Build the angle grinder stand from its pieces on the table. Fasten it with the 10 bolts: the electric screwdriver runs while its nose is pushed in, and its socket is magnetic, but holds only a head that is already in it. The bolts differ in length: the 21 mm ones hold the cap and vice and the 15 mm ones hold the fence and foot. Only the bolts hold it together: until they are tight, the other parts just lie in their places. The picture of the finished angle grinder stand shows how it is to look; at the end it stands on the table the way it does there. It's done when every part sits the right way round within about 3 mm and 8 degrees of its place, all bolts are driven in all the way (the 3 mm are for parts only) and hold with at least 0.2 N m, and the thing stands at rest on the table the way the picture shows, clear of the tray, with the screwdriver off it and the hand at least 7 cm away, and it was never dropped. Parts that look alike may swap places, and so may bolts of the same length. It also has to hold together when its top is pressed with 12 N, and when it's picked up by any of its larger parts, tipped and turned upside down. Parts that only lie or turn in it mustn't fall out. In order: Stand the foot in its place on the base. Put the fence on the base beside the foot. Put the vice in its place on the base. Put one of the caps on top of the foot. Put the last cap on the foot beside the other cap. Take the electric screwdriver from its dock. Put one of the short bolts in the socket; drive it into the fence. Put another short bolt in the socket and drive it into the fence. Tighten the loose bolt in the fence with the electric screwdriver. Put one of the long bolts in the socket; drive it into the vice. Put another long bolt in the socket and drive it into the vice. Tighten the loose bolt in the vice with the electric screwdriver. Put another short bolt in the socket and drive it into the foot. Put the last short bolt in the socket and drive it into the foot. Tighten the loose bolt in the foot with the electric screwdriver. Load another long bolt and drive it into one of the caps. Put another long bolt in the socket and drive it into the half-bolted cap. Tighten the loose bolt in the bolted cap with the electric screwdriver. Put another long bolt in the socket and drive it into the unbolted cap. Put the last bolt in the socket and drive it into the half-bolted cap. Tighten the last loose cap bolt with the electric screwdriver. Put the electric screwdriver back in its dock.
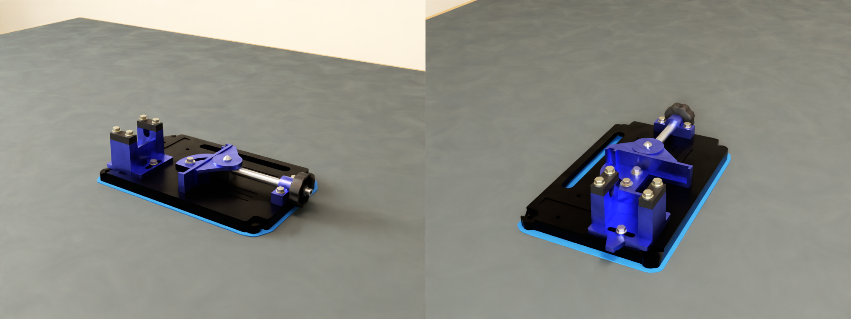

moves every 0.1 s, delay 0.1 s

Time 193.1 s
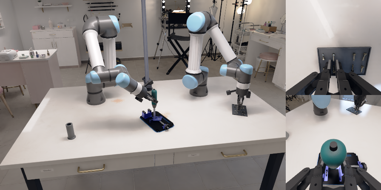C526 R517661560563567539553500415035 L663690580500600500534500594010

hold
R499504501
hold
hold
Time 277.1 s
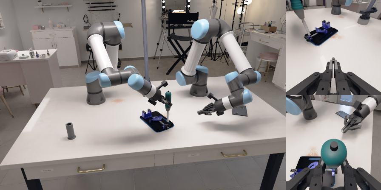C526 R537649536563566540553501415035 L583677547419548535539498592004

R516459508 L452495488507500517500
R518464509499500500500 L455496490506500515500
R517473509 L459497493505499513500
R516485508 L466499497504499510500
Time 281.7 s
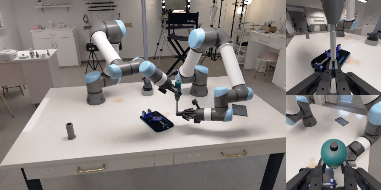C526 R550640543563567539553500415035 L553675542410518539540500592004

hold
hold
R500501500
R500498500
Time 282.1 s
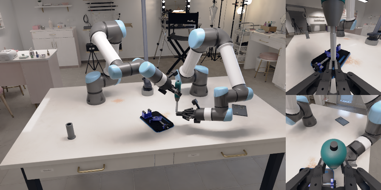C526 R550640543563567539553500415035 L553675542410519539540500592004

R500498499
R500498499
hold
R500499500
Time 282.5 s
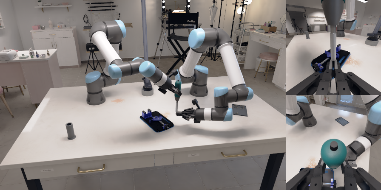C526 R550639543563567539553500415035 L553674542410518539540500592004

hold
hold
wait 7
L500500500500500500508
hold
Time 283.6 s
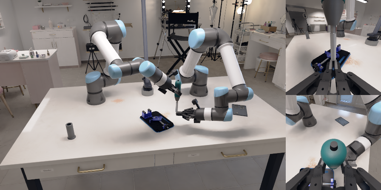C526 R550639543563567539553500415035 L553675542410518539540500592015

L500500500
hold
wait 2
L502500499
L505499497
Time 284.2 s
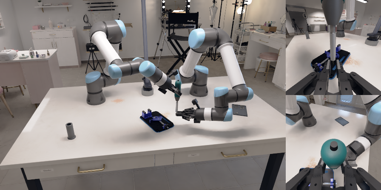C526 R550639543563568539553500415035 L553675542410518539540500592014

L509497495
R498500501 L514496495499501501500
R494500503 L519494497497504501496
R486501507 L522494501493508502500
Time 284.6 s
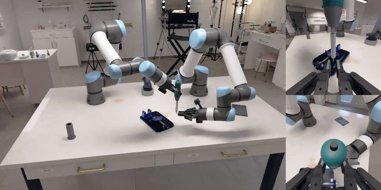C526 R550640543563567539553500415035 L558673540410518540541501591014

R476502512 L525496506490513504500
R468504516 L528500510486518506500
R465504518 L532503511483522506500
R465505519 L534506512482524506500
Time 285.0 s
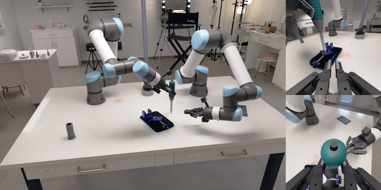C526 R540641547563567538552499415035 L568672543417521552555516582010

R464505518 L535507513482525506500
R463504518 L535506513482525507500
R465504519 L533505512482525506500
R465504519 L532506512482525506500
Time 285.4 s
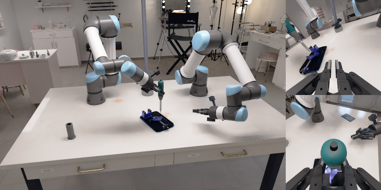C526 R523643556564567538552499415035 L584675550438533572577543546010

R464505518 L532505512481525506500
R470508514 L533505513481525506500
R480512510 L533505513481525506500
R490517505 L534506512481525506500
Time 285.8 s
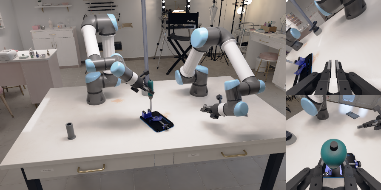C526 R509647562563567538552499415035 L598677555462550578582558503010

R497520502 L534505511481524506500
R500517500 L535505511481524506500
R500511500 L535505512480525505500
R500505500 L534505511480525505500
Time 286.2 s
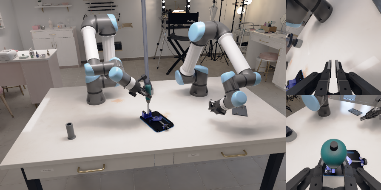C526 R507654563563567539553500415035 L611679560480566572572560465010

R500502500 L534505511480525506500
L534505510481524506500
L534505509480524506500
L533505509480524505500
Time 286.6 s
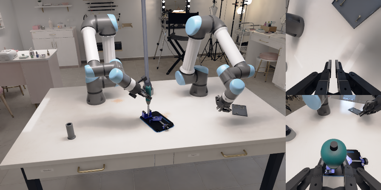C526 R507655563563567539553500415035 L628682566497585552544548424010

L533506510481524505500
L533506511481524506500
L533505511481524506500
L531505510481522505500
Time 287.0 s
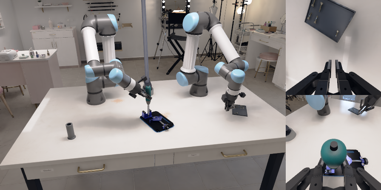C526 R507655563563567539553500415035 L640684570503596529514528405010

L529507509483521505500
L522509507487516503500
L515510505490511502500
L508509503494506501500
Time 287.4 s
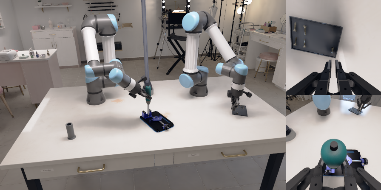C526 R507655563563568539553500415035 L652687574501600505485505401010

L503507501
L500505500
L500502500
hold
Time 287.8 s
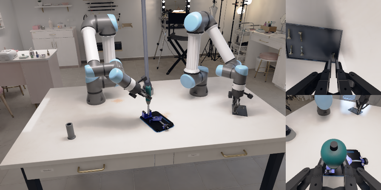C526 R507655563563568539553500415035 L654690575500600500479500402010

hold
hold
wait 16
R500500500
R500501500
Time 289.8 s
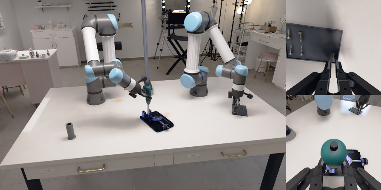C526 R507655563563568539553500415035 L654690575500600500479500402010

R500501500
R500502500
R500502500
R500502500
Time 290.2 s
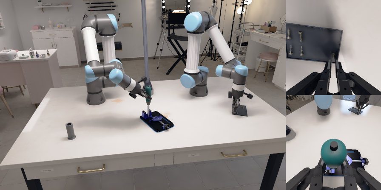C526 R507656563563568539553500415035 L654690575500600500479500402010

R500502500
R500502500
R500502500
R500502501
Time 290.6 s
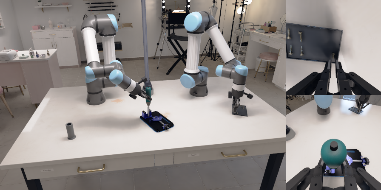C526 R507657563563568539553500415035 L654690575500600500479500402010

R500502501
R500502500
R499502499
R500499500
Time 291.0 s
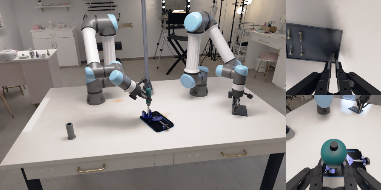C526 R508658563563568539553500415035 L654690575500600500479500402010

R500499500
hold
hold
hold
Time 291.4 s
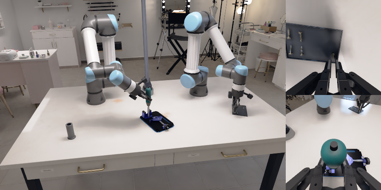C526 R507658563563568539553500415035 L654690575500600500479500402010

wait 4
R499499500
hold
hold
R500500499
hold
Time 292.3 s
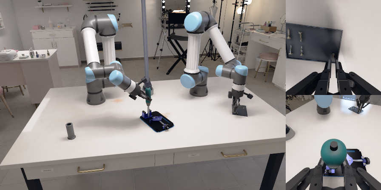C526 R507658563563568539553500415035 L654690575500600500479500402010

R499501500
R499501500
R500499500
hold
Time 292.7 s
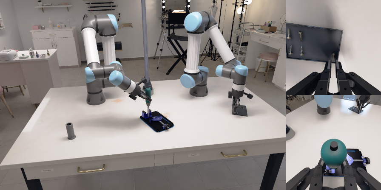C526 R507659563563567539553500415035 L654690575500600500479500402010

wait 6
R500500500
R500502500
R499504499
R499505500
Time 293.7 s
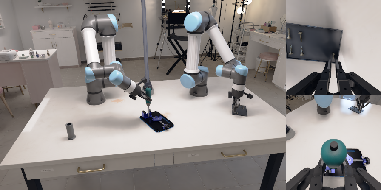C526 R507659563563568539553500415035 L654690575500600500479500402010

R500503500
R500502500499500500500
R500503500
R500504500
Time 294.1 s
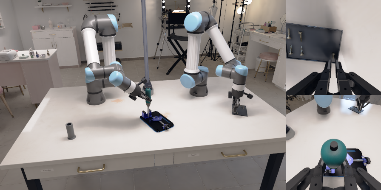C526 R507659563563567539553500415035 L654690575500600500479500402010

hold
hold
R500503500
hold
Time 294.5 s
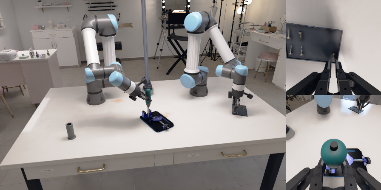C526 R507660563563567539553500415035 L654690575500600500479500402010

R500503500
hold
hold
hold
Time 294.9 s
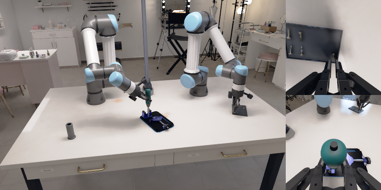C526 R507660563563567539553500415035 L654690575500600500479500402010

hold
hold
hold
hold
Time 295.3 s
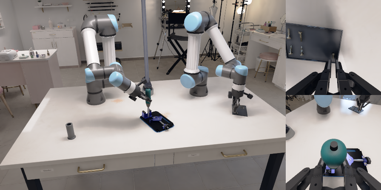C526 R507660563563567539553500415035 L654690575500600500479500402010

hold
hold
hold
hold
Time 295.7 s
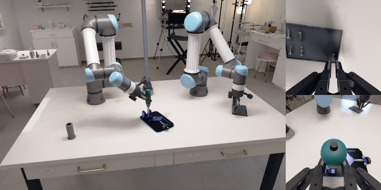C526 R507660563563567539553500415035 L654690575500600500479500402010

hold
R500502500
hold
hold
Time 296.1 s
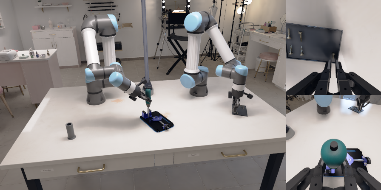C526 R507660563563567539553500415035 L654690575500600500479500402010

hold
hold
hold
hold
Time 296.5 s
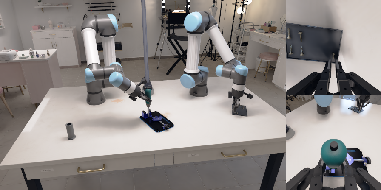C526 R507660563563567539553500415035 L654690575500600500479500402010

L500500500500500500503
L501501500498500500503
L502501500496500501500
L503502500495500501496
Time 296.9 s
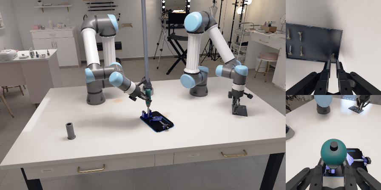C526 R507660563563567539553500415035 L654690575500600498479498402013

L503503500495501501500
L504503500495500501500
L503503500496500501500
L501503500498500501500
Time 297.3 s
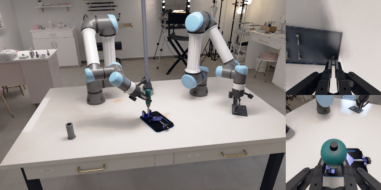C526 R507660563563567539553500415035 L656691575499600491479491403008

L500504500
L500504500
L500504500
L500503500
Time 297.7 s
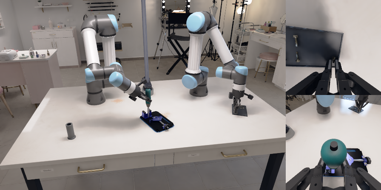C526 R507660563563567539553500415035 L656693575498599489479489403008

R500499500500500500500 L500500500
hold
hold
hold
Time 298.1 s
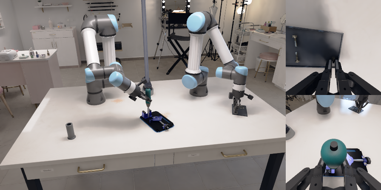C526 R507660563563567539553500415035 L656693575498599489479489403008

hold
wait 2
L500500500501501500500
L500501501
L501501501502502499500
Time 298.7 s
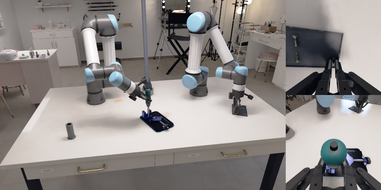C526 R507660563563567539553500415035 L656693575498599490479490403008

L501502502503504499500
L501502502504504499500
L501502503504504499500
L501502504504504498500
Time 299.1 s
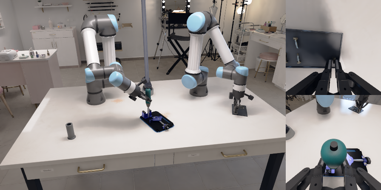C526 R507660563563567539553500415035 L656693576499600494474493404008

L501500502503504498500
L501500502503503499500
L501501501502502500500
hold
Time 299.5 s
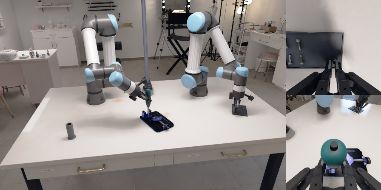C526 R507660563563567539553500415035 L657693577500600499469499405008

L500501500
hold
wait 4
L500501500500500500495
hold
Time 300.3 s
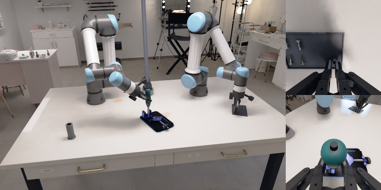C526 R507660563563567539553500415035 L657693577500600499468500405008

hold
hold
hold
hold
hold
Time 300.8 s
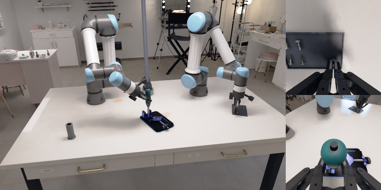C526 R507660563563567539553500415035 L657694577500600499468500405003

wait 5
L500499500
L500495501
L498490500501499499500
L494485498503496498500
L488483496507491497500
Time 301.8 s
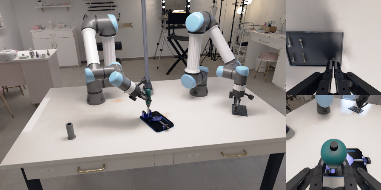C526 R507660563563567539553500415035 L656690577502600501471502404003

L480485494511486496500
L474489492515482494500
L469493490518478493500
L467496488519476493500
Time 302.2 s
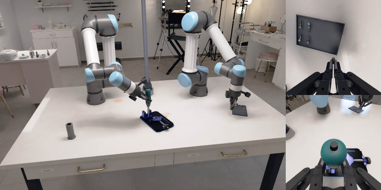C526 R507660563563567539553500415035 L647685574506598519493520402003

L467496488519476493500
L467496489519476493500
L465496490519475493500
L463496490519475493500
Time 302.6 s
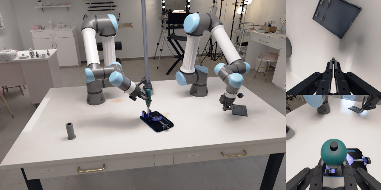C526 R507660563563567539553500415035 L630683568503586550535546418003

L463496489520475493500
R500500500 L464496489520475493500
R500498499 L465496490520474493500
R500492500 L464495489520474493500
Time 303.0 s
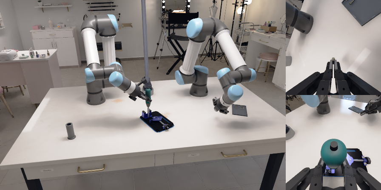C526 R507660563563567539553500415035 L615680563489569571565559453003

R500483500 L464496488519474494500
R502475499 L463496487519474494500
R505472497 L464496487520474494500
R512472493 L464496487520474493500
